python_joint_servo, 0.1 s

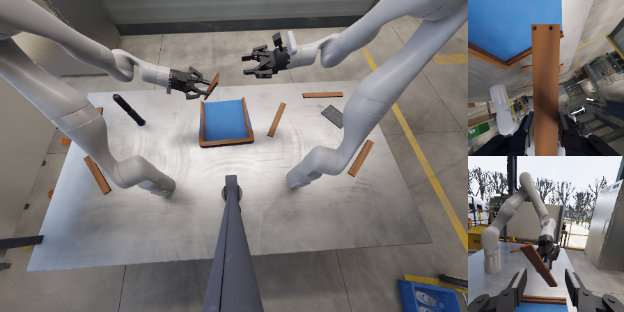R joints -19 29 -12 115 -75 86 149, 435 -90 370, -2 99 -11, 99 3 10, 56. L joints -23 33 -22 117 -66 65 -12, 432 89 268, -2 -93 -37, 90 -17 40, 34. Camera -104 -3 800, 36 -2 -93, -6 -100 0
right.servo_j([-0.326, 0.506, -0.208, 2.008, -1.313, 1.499, 2.598])
right.gripper.move(0.056)
left.servo_j([-0.407, 0.569, -0.391, 2.044, -1.152, 1.130, -0.209])
left.gripper.move(0.034)

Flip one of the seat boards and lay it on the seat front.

right.servo_j([-0.314, 0.552, -0.241, 2.102, -1.411, 1.506, 2.643])
left.servo_j([-0.400, 0.633, -0.437, 2.078, -1.291, 1.194, -0.281])
left.gripper.move(0.023)
